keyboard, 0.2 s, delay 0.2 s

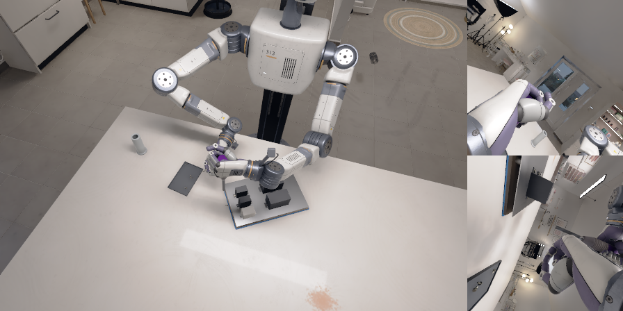R -97 907 539, -83 26 -49, 48 -10 -87, 0, tips 18 41 106, 19 54 107, 6 44 67, -10 42 60, -21 40 54. L -67 692 500, -68 -5 73, 71 21 68, 0, tips 37 -65 102, 20 -36 71, 6 -34 71, -9 -29 69, -22 -29 69. Base. Camera 1784, 2 83 56, 100 -2 0

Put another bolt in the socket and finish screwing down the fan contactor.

R> d4 r3 i1 q2 j2
